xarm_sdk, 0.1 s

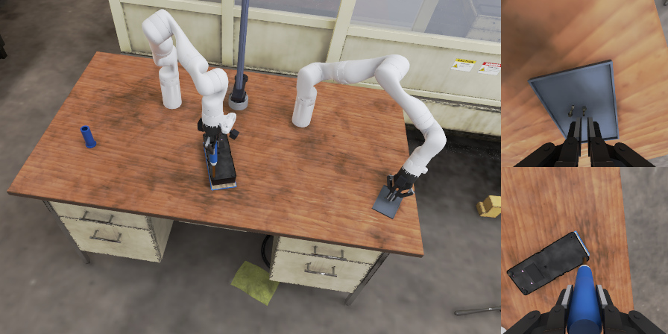R 536 -16 1029, 0 0 -100, 98 -18 0, 30. L 474 741 801, 28 -22 -93, 62 79 -1, 7. Camera 1488 198 2151, -62 -4 -79, -14 99 5
right.set_servo_cartesian([536.0, -16.4, 1028.6, -179.9, 0.1, 79.6])
right.set_gripper_position(296)
left.set_servo_cartesian([473.7, 741.2, 801.4, -179.6, 20.9, 142.1])
left.set_gripper_position(74)

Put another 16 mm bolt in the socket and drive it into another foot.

right.set_servo_cartesian([536.0, -16.8, 1022.6, -179.9, 0.1, 79.6])
right.set_gripper_position(2)
left.set_servo_cartesian([473.7, 741.2, 801.3, -179.6, 20.9, 142.1])
left.set_gripper_position(87)
